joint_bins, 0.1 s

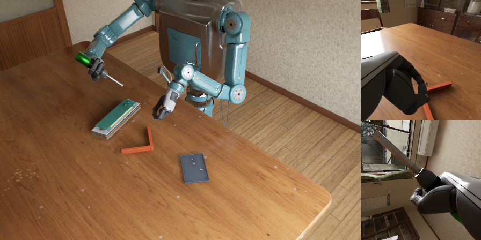R joints 62 29 -52 85 -11 11 27, 679 -39 309, 87 45 -20, -16 66 74, 0, tips 35 64 103, 20 38 67, 5 37 67. L joints 24 15 -24 124 -6 -86 92, 545 152 132, 48 -49 -73, -67 -74 6, 0, tips 18 -38 106, 19 -51 108, 7 -45 63. Torso joints 255. Base. Camera 1345 928 1044, -60 -48 -64, -62 79 -1

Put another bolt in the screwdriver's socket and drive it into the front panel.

128 128 128 128 128 128 128 0 128 128 128 128 128 128 128 128 128 127 127 124 131 131 135 125 0 128 128 128 128 128 128 128 128 128 128 128 128 128
